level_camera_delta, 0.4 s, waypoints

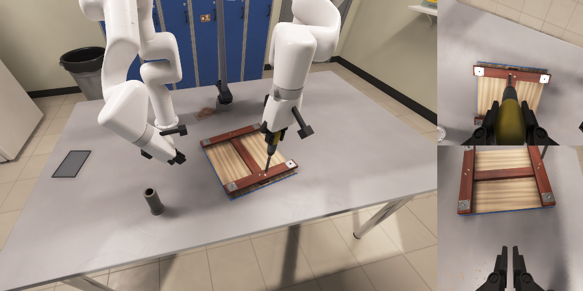R -154 531 473, 51 84 17, 31 1 -95, 8. L 168 421 462, -1 100 0, -86 -1 -51, 34. Camera 658, -1 71 71, 100 2 0

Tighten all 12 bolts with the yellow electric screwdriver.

R500500500500500500501 L499512499500500500466
